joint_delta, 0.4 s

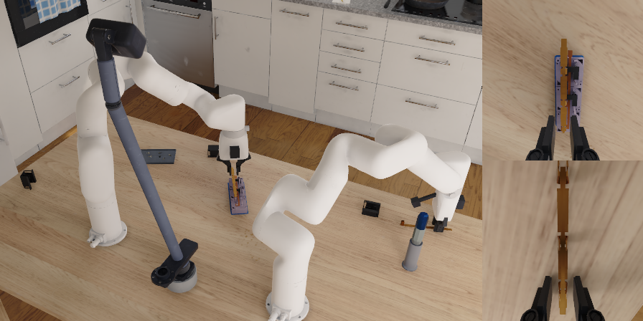R joints -18 46 -18 87 17 50 -150, 593 -661 27, 0 0 -100, 95 32 0, 26. L joints 44 7 -6 125 1 49 70, 425 39 134, -1 1 -100, 53 -85 -1, 18. Camera -847 -647 1240, 71 37 -60, 46 -89 0

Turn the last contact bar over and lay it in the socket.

R499502501500501497499474
